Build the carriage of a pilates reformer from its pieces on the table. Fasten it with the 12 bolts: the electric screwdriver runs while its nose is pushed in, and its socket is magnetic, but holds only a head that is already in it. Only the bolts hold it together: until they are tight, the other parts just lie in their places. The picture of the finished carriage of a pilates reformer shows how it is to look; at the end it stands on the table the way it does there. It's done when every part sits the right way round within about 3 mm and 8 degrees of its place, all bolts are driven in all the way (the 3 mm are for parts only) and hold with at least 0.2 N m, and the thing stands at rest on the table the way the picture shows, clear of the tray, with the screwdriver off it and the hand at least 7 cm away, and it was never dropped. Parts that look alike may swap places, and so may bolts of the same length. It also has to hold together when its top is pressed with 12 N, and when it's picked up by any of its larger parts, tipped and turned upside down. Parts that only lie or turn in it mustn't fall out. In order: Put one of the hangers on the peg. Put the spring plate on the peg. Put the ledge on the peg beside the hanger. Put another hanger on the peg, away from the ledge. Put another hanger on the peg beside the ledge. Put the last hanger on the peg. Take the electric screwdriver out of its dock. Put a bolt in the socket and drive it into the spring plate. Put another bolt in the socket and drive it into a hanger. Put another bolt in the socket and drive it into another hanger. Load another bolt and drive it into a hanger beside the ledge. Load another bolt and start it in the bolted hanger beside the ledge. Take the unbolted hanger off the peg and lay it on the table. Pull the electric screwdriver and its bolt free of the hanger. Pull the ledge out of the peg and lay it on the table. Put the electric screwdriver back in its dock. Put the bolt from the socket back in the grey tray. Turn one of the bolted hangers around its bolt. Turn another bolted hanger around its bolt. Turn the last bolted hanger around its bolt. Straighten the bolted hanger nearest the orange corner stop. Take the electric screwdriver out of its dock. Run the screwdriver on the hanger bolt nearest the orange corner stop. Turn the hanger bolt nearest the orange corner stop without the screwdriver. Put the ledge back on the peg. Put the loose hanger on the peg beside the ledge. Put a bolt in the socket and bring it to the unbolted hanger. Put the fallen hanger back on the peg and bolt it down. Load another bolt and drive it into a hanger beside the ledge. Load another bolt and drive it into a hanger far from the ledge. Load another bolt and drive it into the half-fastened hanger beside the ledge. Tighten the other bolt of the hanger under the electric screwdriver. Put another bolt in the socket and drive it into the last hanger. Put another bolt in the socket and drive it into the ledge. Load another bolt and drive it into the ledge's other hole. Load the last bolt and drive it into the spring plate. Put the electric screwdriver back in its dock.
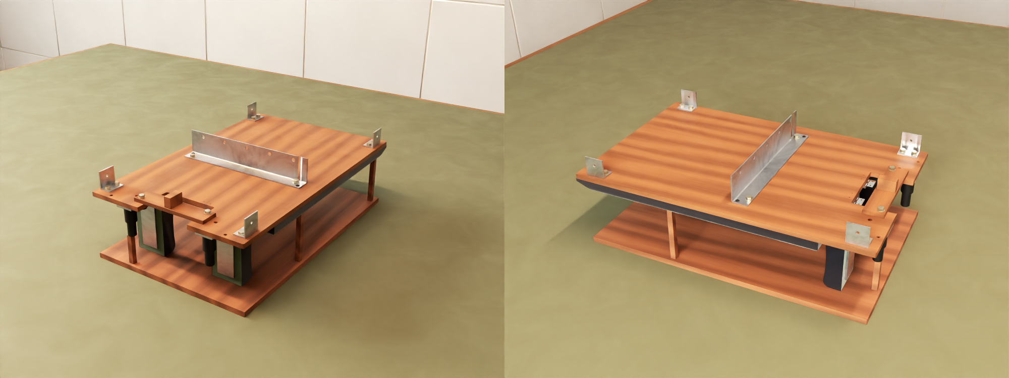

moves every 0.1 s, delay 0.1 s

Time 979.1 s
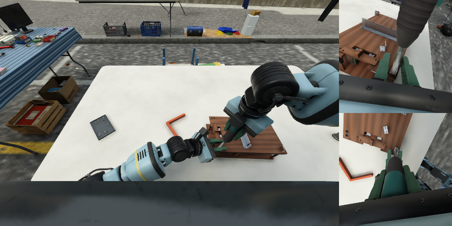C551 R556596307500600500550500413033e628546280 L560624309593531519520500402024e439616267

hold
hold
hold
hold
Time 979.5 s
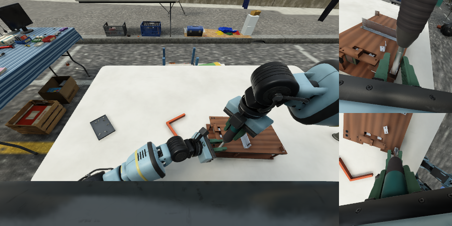C551 R556596307500600500550500413033e628546280 L560624309593531519520500402024e439616267

hold
hold
hold
hold
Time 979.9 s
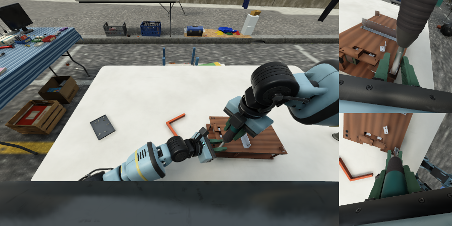C551 R556596307500600500550500413033e628546280 L560624309593531519520500402024e439616267

hold
hold
hold
hold
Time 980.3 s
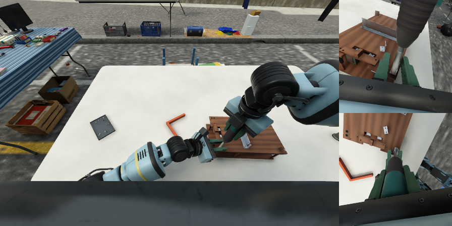C551 R556596307500600500550500413033e628546280 L560624309593531519520500402024e439616267

hold
hold
hold
hold
